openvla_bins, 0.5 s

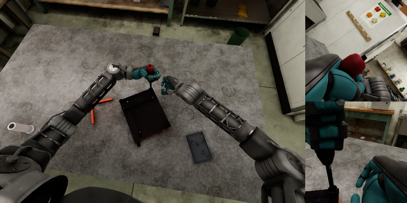R 51 -73 717, -49 30 81, 2 -93 36, 7, tips 17 32 106, 18 63 108, 6 44 74, -10 40 66. L 29 -89 576, 67 68 -31, -74 63 -22, 0, tips 35 -62 103, 20 -36 70, 6 -35 70, -9 -32 64. Base. Camera 737, 0 -36 -93

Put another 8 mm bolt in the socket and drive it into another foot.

128 128 128 128 128 128 18 128 128 128 128 128 128 128 128 128 128 128 128 128 129 131 128 128 128 0 128 128 128 128 128 128 127 128 128 128 128 128 128 128 128
